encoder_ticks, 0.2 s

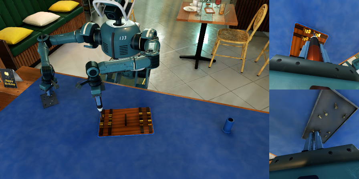R joints 84 67 -96 106 -106 90 -43, 424 -384 782, -2 -26 -97, 100 -9 0, 7. L joints 102 18 -95 75 -79 91 -4, 524 62 926, 0 0 -100, -88 -48 0, 30. Torso joints 284. Base. Camera 1201 518 1663, -72 -26 -64, -32 95 -3
2998,2806,956,3256,837,3073,1553,7,3212,2248,964,2903,1154,3089,2006,30,284,0,0,2048

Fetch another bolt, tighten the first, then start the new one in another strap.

2994,2805,954,3254,834,3068,1554,9,3213,2247,965,2902,1155,3091,2005,0,284,0,0,2048
